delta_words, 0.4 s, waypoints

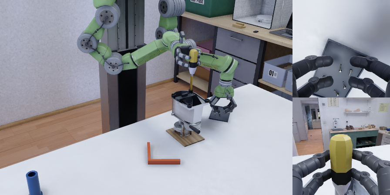R 211 491 1339, 35 7 -94, -94 -1 -35, 26, tips 19 -21 146, 18 21 146, -18 21 146, -18 -21 146. L 393 798 1436, 0 100 0, -100 0 -5, 24, tips 18 20 131, 18 -20 130, -18 -20 130, -18 20 130. Base. Camera 1597, 1 45 89, 100 -1 0

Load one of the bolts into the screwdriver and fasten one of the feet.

R down 5 away 1 tipaway 0 close 15t500532483i501454471m501454471r501545473 L right 0t500499500i500500500m500501500r500499500 B500500500
